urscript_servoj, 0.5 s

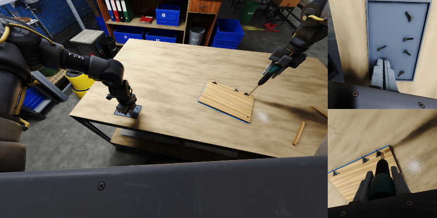R joints 118 45 -140 54 -77 33 -41, 566 -591 188, 0 0 -100, -70 -71 0, 36. L joints 100 20 -125 111 -57 -2 61, 466 173 15, 0 0 -100, 90 -44 0, 2. Torso joints 654. Base. Camera 120 -4 576, 54 -3 -84, -5 -100 0
servoj([2.0522, 0.7784, -2.4454, 0.9454, -1.3421, 0.5697, -0.7096]) # right
rq_move(172) # right
servoj([1.7524, 0.3509, -2.1829, 1.9382, -0.9979, -0.0277, 1.0688]) # left
rq_move(251) # left
set_torso([0.654])
set_base([0.000, 0.000, 0.0000])

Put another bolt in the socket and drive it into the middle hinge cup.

servoj([2.0491, 0.7832, -2.4401, 0.9536, -1.3384, 0.5623, -0.7034]) # right
rq_move(255) # right
servoj([1.7484, 0.3501, -2.1850, 1.9366, -0.9968, -0.0298, 1.0678]) # left
rq_move(255) # left
set_base([0.000, 0.000, 0.0002])
